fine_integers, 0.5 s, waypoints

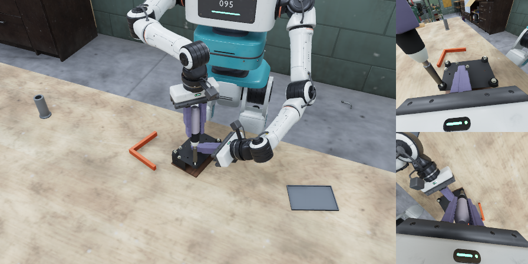R 549 11 212, 0 -1 -100, 62 -78 1, 30. L 483 -8 67, -24 -86 -45, -96 27 -1, 0. Base. Camera 1271 244 918, -70 -22 -68, -29 96 -1
54902,1059,21192,29577,10328,-22,2952,48305,-768,6652,12820,-17098,8041,0,0,0,0

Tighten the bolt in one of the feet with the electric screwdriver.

55285,1175,20992,29649,10306,-48,39,48255,-540,5864,12920,-17210,7857,0,1,2,4
